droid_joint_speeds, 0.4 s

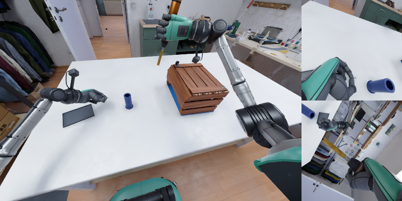R joints 57 41 -17 92 113 -56 -131, 646 -169 1132, 89 45 -6, -45 89 6, 0, tips 34 64 102, 20 39 66, 6 38 66, -9 34 62, -22 32 59. L joints 39 36 -29 96 61 -62 62, 583 107 828, -9 -79 -61, -92 -17 36, 0, tips 17 -39 106, 19 -52 108, 7 -45 64, -10 -42 58, -21 -41 52. Torso joints 198. Base. Head -14 37. Camera 162 -21 1244, 65 -19 -74, -23 -97 4

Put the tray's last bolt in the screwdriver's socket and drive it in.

[0.39, -0.32, -0.44, -0.09, -0.38, 0.19, 0.33, 1.00, 0.000, 0.000, 0.000, 0.000, 0.000, 0.000, 0.000, 0.000, 0.000, 0.000, 0.000, 0.000, 0.000, 0.000, 0.000, -0.24, -0.24, 0.33, -0.19, 0.76, 0.50, -0.79, 1.00, 0.000, 0.000, 0.000, 0.000, 0.000, 0.000, 0.000, 0.000, 0.000, 0.000, 0.000, 0.000, 0.000, 0.000, 0.000, -0.001, 0.000, 0.000, 0.000, 0.00, 0.00]
